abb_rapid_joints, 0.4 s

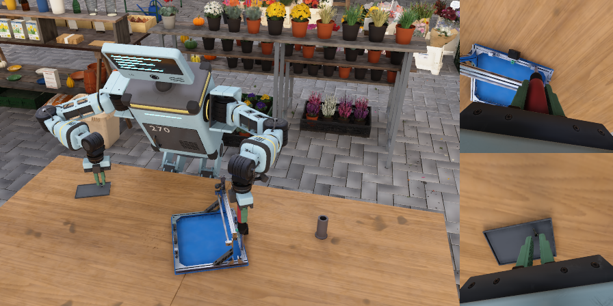R joints 98 63 -83 138 -106 89 -133, 347 -252 33, -2 -1 -100, -45 90 0, 14. L joints 132 56 -95 71 95 -98 -45, 575 462 180, -4 0 -100, 86 50 -4, 31. Torso joints 350. Base. Camera 1747 778 1190, -81 -25 -53, -28 96 -2
T_ROB_R: MoveAbsJ [98.4,63.5,-82.7,137.7,-106.2,89.1,-132.7], vmax, fine, tool0;
T_ROB_R: g_MoveTo 13.6;
T_ROB_L: MoveAbsJ [131.6,56.1,-95.2,70.9,95.5,-97.9,-44.8], vmax, fine, tool0;
T_ROB_L: g_MoveTo 31.1;
Set_torso [349.9];
Set_base [0.0,0.0,0.0];

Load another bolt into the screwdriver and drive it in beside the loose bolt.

T_ROB_L: MoveAbsJ [131.6,56.7,-95.0,71.4,95.2,-97.5,-45.0], vmax, fine, tool0;
T_ROB_L: g_MoveTo 0.0;
